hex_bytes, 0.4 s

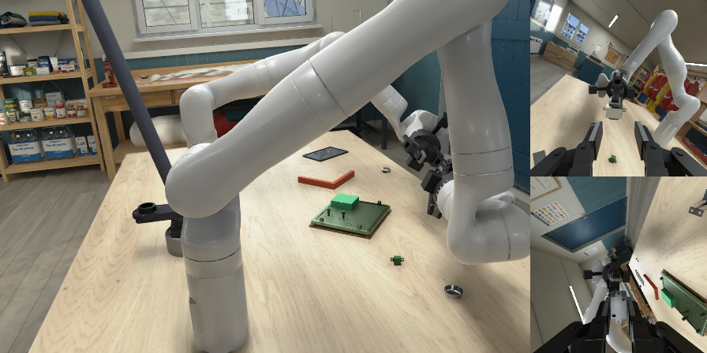R 334 328 818, 18 11 98, -44 90 -2, 20. L 345 326 912, -19 0 -98, -85 -50 17, 44. Camera 1265, -2 34 94, 100 7 0

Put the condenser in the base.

7B77E391B90377A8ECDD18008007FF8008008007C8
